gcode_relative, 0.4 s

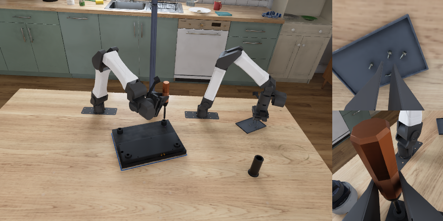R 194 73 210, -65 67 -37, 72 70 0, 31. L 124 591 38, 0 0 -100, 16 99 0, 14. Camera 1206 47 850, -81 3 -58, 0 100 5

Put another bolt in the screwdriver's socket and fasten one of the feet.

T1 G91 G1 X0.0 Y0.0 Z0.0 A0.0 B0.0 C0.0 S21.4
T2 G91 G1 X-0.9 Y1.3 Z-11.1 A0.1 B-0.1 C-0.1 S13.8
